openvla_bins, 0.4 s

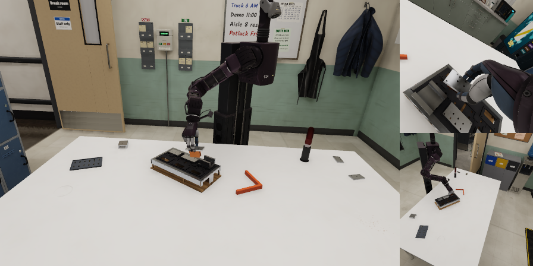R -23 66 1117, 15 92 37, -38 40 -83, 30, tips 13 20 104, 19 62 105, 5 63 105, -9 36 47, -18 35 43. Base. Camera 671, 2 -91 -41

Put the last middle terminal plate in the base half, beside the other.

90 139 134 135 148 164 48 128 128 128 128 128 128 128 128 128 128 128 128 128 128 128 128 128 128
